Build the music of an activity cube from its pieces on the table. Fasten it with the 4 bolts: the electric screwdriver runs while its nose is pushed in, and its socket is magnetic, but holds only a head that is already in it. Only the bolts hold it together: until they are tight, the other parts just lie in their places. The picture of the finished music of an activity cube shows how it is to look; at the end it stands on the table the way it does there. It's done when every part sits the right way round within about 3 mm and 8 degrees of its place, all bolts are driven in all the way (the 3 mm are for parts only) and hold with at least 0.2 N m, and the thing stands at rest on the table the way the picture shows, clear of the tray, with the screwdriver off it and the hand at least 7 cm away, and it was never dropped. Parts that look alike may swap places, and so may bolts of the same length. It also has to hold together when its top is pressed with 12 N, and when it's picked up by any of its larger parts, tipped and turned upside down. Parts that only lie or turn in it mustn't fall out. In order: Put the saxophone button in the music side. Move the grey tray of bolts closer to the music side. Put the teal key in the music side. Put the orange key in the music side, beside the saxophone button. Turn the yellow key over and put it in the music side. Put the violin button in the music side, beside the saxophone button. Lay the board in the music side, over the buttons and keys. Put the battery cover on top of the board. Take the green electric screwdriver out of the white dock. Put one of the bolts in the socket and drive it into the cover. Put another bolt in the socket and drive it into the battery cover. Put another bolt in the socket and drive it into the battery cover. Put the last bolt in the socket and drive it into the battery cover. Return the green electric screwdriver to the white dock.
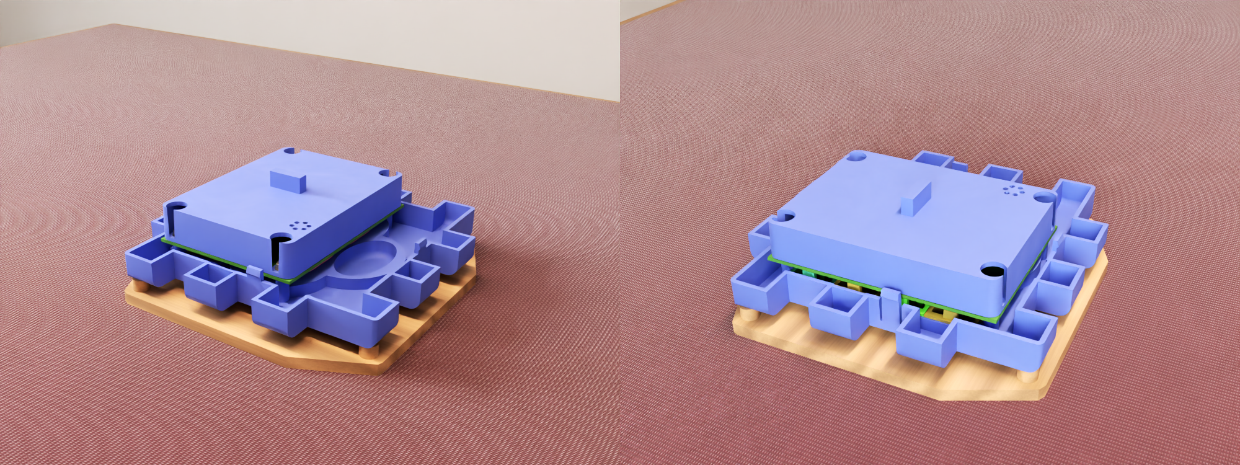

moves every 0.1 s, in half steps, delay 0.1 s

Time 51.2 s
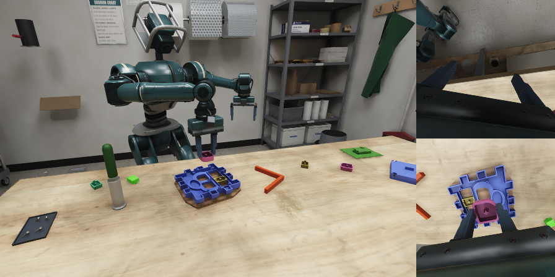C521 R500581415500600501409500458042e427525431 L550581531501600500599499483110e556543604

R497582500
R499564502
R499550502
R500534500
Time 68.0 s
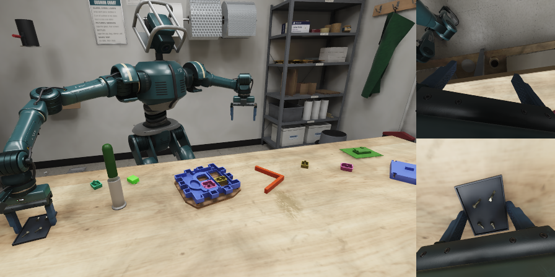C521 R370617374499600501406500466078e354533441 L550581531501600500599499483110e556543604

R500500500500500500490
R500500500500500500490
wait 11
R500498500 L501500498500498500500
R500490500 L504502498500494500500
R500478500 L511502496500484500460
R500458500 L519506492500472500460
R502436501 L527508488500458500460
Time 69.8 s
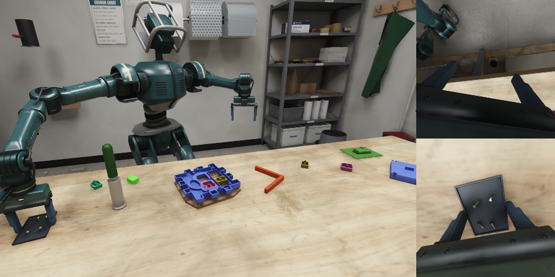C521 R370616374499600501406500466078e354532441 L550581531501600501599499486110e556544604

R502422504498498499500 L535512484500444500460
R501418511498496499500 L542512482498432499460
R506422525500490500500 L544514478498426499460
R512432540500484500500 L548516477498422499460
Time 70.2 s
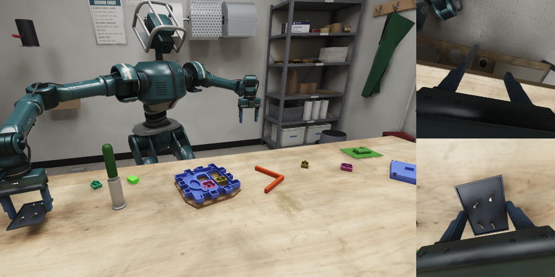C521 R370602375499600500406500465078e349528445 L558583527501600501596499527072e556546600

R520448556501480498500 L551518476500422500460
R524462571501474498500 L553518477500420500460
R527474586500468500500e457490550 L550518478498420499467
R529482598500464500500 L548518477498422499500e502510471
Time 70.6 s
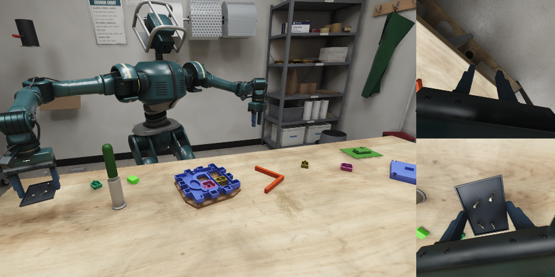C521 R374591386500600500413500451078e341524452 L568587522500600501566499575036e557549594

R531488602501462498500e463494552 L547514478498426499500
R529490600501462498500 L543512480498432499500
R529494598503462500500 L533512483500444500500
R530492596502462501500 L525508487500456500500
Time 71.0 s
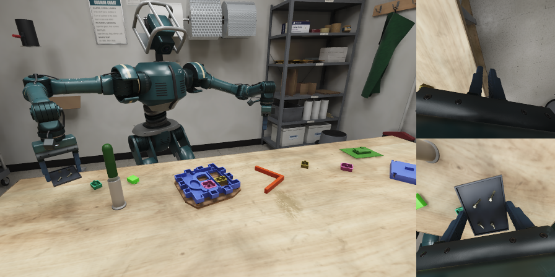C521 R380589407500600500429500430078e333522464 L578590517500600501517499598012e557552588

R535492592501462498500e480494535 L518508493501472498500
R543490588501462498500 L510506497498484499500
R556490575501462498500
R565492563502464501500 L502504501500498500500
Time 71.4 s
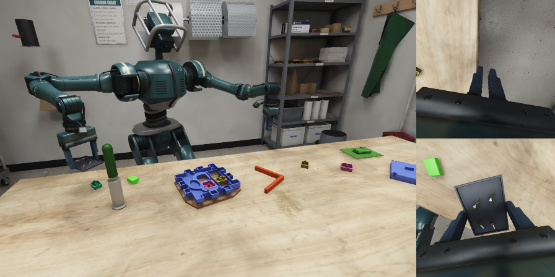C521 R387588426500600500451500413078e329520471 L582591515500600501494499600012e557551585

R577486544500464500500e522514454
R587486534501462498500 Le501506498
R596488529501462498500
R598492527500462500500
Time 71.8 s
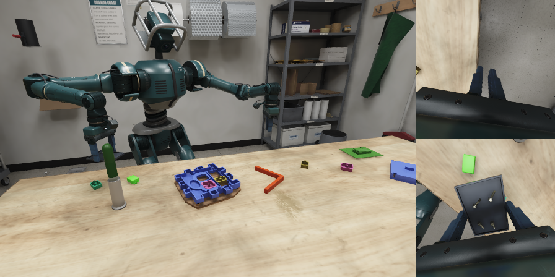C521 R403587436500600500476500403078e333523463 L582592515500600501493499600012e557551585

R602490525500462500500
R597488524500464500500
R594486522501466498500
R587486521500468497500 L500500500
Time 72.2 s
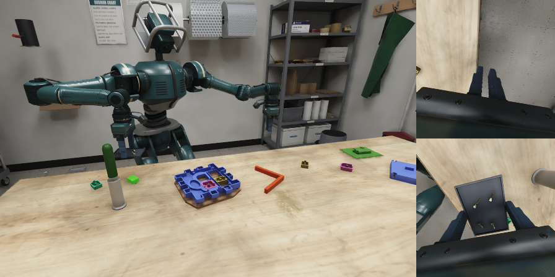C521 R421586441499600501500501400078e349526445 L582592515500600501493499600012e557552585

R572490518498474499500
R550494513500480500500
R534494508500488500500
R519494505500494500500
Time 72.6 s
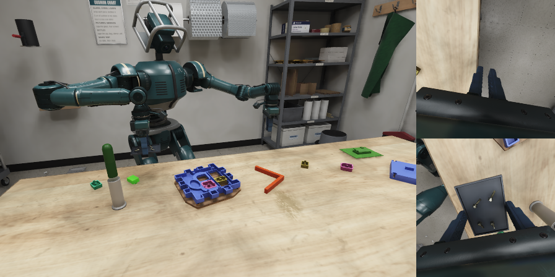C521 R439585445499600500523500403078e365528434 L582592515500600501493499600012e557552584

hold
R502494501
hold
hold
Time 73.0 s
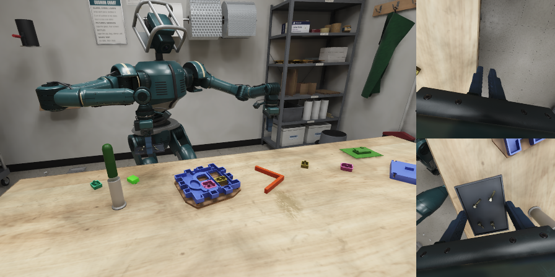C521 R441585445499600500526501403078e368528433 L582592515500600501493499600012e557552584

hold
B501502498
B502506493
B503511488
B504515483
B505520478
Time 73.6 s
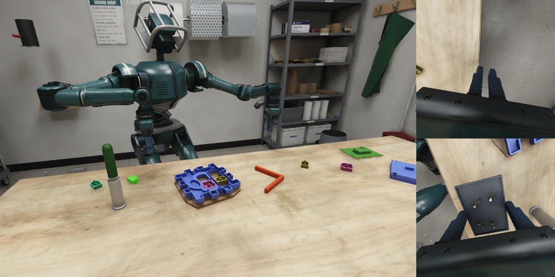C521 R441585446499600500524501403078e368528435 L583592513500600501495499600012e560552583

B506524473
B508527470
B509530466
B510533463
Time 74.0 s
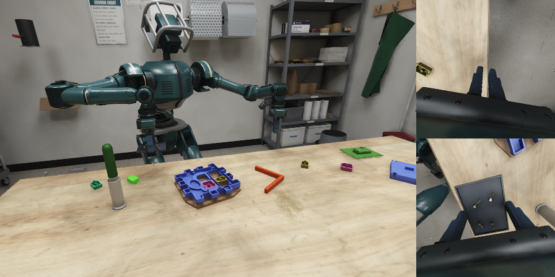C521 R442585450499600500518500402078e368528445 L588592508500600501501499600012e571552578

B510536460
B511537459
B512537458
B512538457
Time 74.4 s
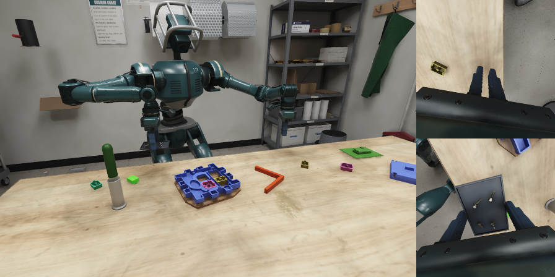C521 R444585456499600500507500400078e370528459 L596592497500600501512499599012e587552569

B511538457
B511538457
B511537459
B510534462
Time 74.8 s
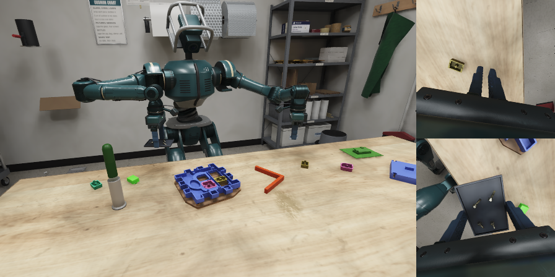C521 R448585463499600500493500400078e374528475 L604592482500600501526499597012e603552556

B510532464
B509529467
B508526471
B506522475
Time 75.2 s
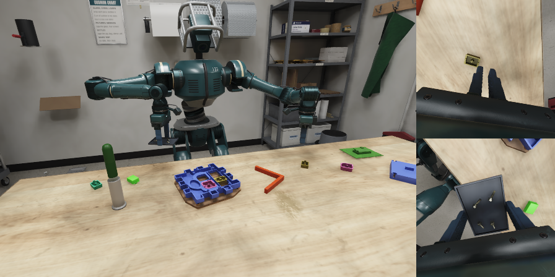C521 R451585467499600501482500402078e380528488 L609592470500600501536499593012e616552543

B505518480
B503514484
B502509490
B501504495
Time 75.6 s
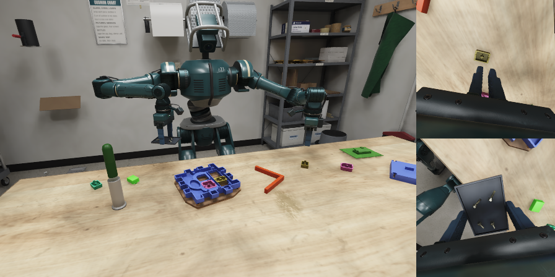C521 R454585470499600501476501403078e383528495 L611592463500600501542499591012e622552536

hold
hold
hold
hold
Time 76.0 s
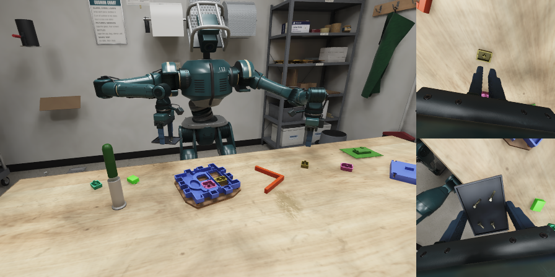C521 R454585471499600501475501403078e384528496 L611592462500600501543499590012e623552535

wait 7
R504494501 L500502500
R512494501500498500500 L500508500
R528496503500496500500 L499518502
R544496506500494500500 L499528502
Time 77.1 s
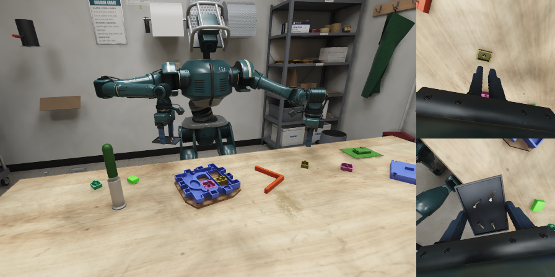C521 R455585471499600501475501403078e384528495 L611592462500600501543499590012e623552535

R564498506500492500500 L499536502
R581500509500488500500 L499542502
R594502512500486500500 L500542500
R603500511500486500500 L500538500500498500500
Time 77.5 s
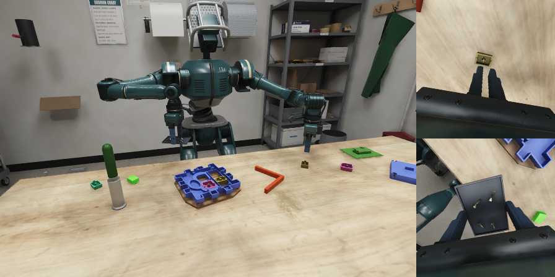C521 R468586472499600501481501402078e394530484 L611600462500600501543499590012e622555536

R607500509498486499500e601506437 L500530500
R605502510498486499500 L500520500
R605500510501484498500 L500512500
R605500510501484498500
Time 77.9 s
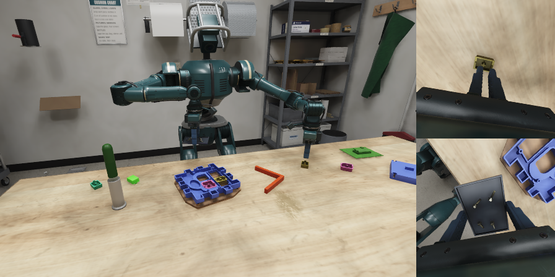C521 R489587474499600500492500400078e415533471 L611606462500600501542499591012e622557536

R607500512498486499500
R606502513498486499500
R609502513500484500500
R607502512500484500500
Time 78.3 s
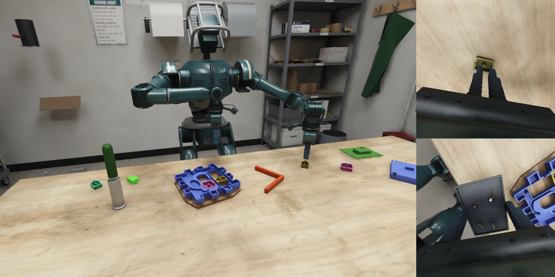C521 R512589476499600500503500400078e438535465 L611607462500600501542499591012e621557536

R604504512500486497500
R597506511500486497500
R587518509500488500500
R571532506500490500500
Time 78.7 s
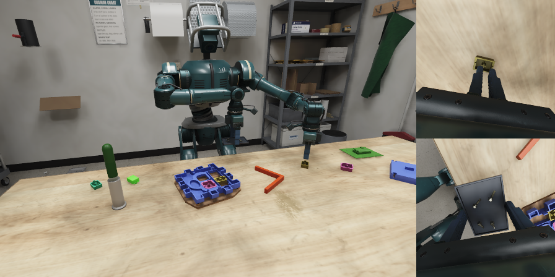C521 R534591479499600501514501401078e460536466 L611607462500600501542499591012e621557536

R550548503498492499500
R534560501500494497500
R518564499
R506560499
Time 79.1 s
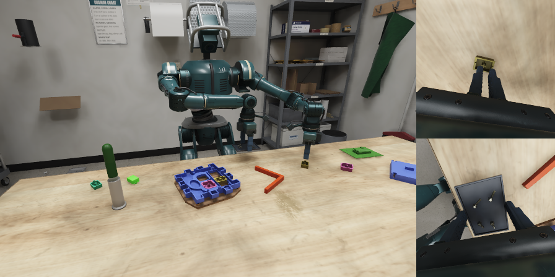C521 R546601480499600500520500402078e472541470 L611607462500600501542499591012e621557536

R500546500
R500528500
R500512500
hold
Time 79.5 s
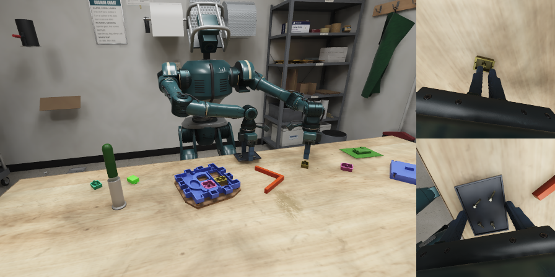C521 R547613480500600501520501402078e474546472 L611607462500600501542499591012e621557536

hold
hold
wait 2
R500496500
R500500500
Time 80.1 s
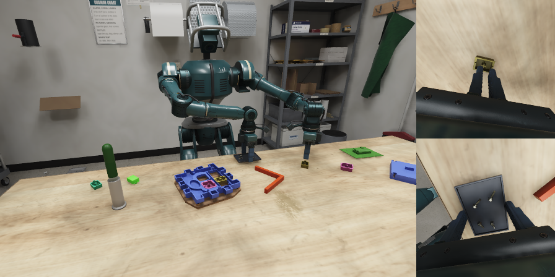C521 R547613480500600501520501402078e474547472 L611607462500600501542499591012e621557536

R500502500
R500504500
R502504501
R500504503
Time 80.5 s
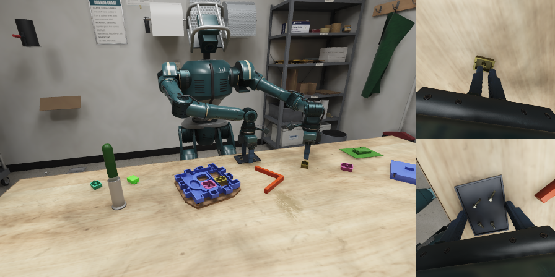C521 R547615480500600501520501402078e474547473 L611607462500600501542499591012e621557536

R500502500
R500502500
R500500500
R500502500
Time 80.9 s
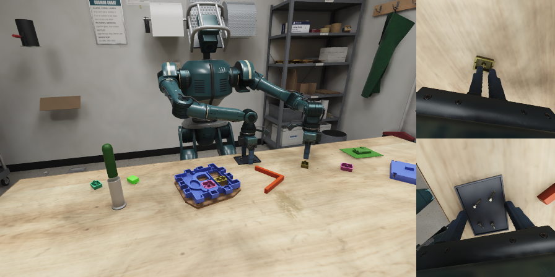C521 R547617480499600500520500402078e474548473 L611607462500600501542499591012e621557536

hold
R500494500500500500500
hold
hold
hold
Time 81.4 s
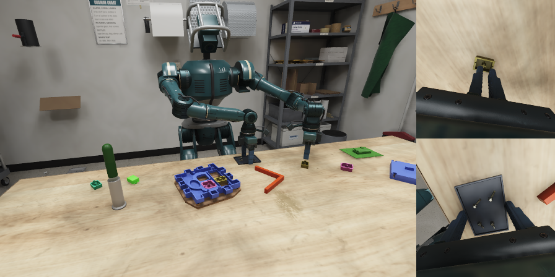C521 R547617480500600500520500402078e474548473 L611607462500600501542499591012e621557536

hold
hold
R500500500502500501514
R500500500502500501512
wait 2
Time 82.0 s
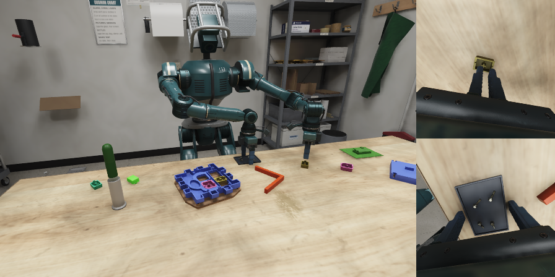C521 R548616480499600500520500402090e474548473 L611607462500600501542499591012e621557536

hold
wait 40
R500494500
R500484500
R500468500
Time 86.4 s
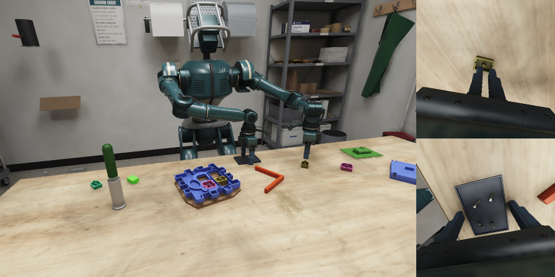C521 R547616480499600500520500402090e474548473 L611607462500600501542499591012e621557536

R500452500
R496436499
R492424497500504500460
R478428493500510500460
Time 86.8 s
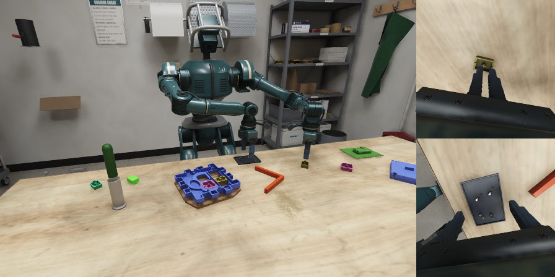C521 R547609480499600500520500402090e473543471 L611607462500600501542499591012e621557536

R461436488500518500460
R440452479500526500460
R425470473500534500460
R410488469503540500460
